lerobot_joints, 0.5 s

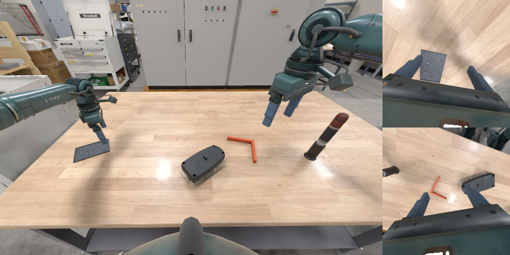R joints 122 51 -107 100 -69 95 17, 449 -252 1048, 0 0 -100, -49 87 0, 87. L joints 92 44 -102 57 -83 82 -50, 582 385 872, 0 0 -100, -89 -46 0, 110. Torso joints 339. Base. Head 0 39. Camera 115 -1 1278, 78 0 -63, 0 -100 0
{"right_j1.pos": 122.4, "right_j2.pos": 50.7, "right_j3.pos": -106.9, "right_j4.pos": 99.9, "right_j5.pos": -69.0, "right_j6.pos": 95.0, "right_j7.pos": 17.5, "right_grip.pos": 79, "left_j1.pos": 92.0, "left_j2.pos": 44.2, "left_j3.pos": -101.6, "left_j4.pos": 57.2, "left_j5.pos": -83.2, "left_j6.pos": 82.1, "left_j7.pos": -50.0, "left_grip.pos": 100, "t1.pos": 338.7, "forward.pos": 0.0, "left.pos": 0.0, "turn_left.pos": 0.0, "pan.pos": 0.0, "tilt.pos": 38.9}

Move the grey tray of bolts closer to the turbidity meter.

{"right_j1.pos": 122.4, "right_j2.pos": 50.7, "right_j3.pos": -107.0, "right_j4.pos": 99.9, "right_j5.pos": -69.0, "right_j6.pos": 95.0, "right_j7.pos": 17.5, "right_grip.pos": 79, "left_j1.pos": 92.0, "left_j2.pos": 44.2, "left_j3.pos": -101.6, "left_j4.pos": 57.2, "left_j5.pos": -83.2, "left_j6.pos": 82.1, "left_j7.pos": -50.0, "left_grip.pos": 100, "t1.pos": 338.7, "forward.pos": -0.5, "left.pos": 70.9, "turn_left.pos": -0.1, "pan.pos": 0.0, "tilt.pos": 38.9}
